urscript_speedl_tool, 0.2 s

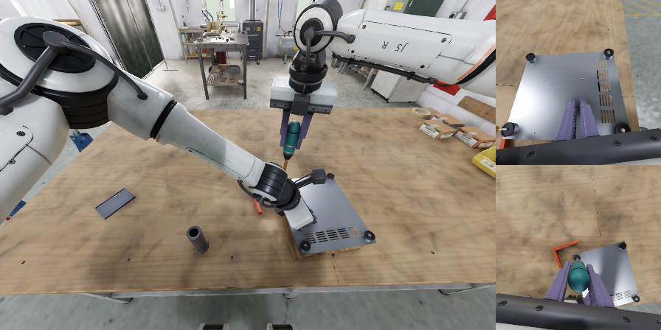R 122 287 377, 4 99 13, 96 0 -26, 33. L 186 457 243, 57 81 16, 27 0 -96, 9. Base. Head 0 45. Camera 554, 0 71 71, 100 0 0

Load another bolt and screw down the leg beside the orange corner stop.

speedl(in_tool([-0.001, -0.002, 0.005, 0.00, 0.00, 0.00]), a=5) # right
rq_move(254) # right
speedl(in_tool([-0.007, -0.001, 0.004, 0.00, 0.00, 0.00]), a=5) # left
rq_move(236) # left
set_base([0.000, 0.000, 0.00])
set_head([0.00, 0.00])
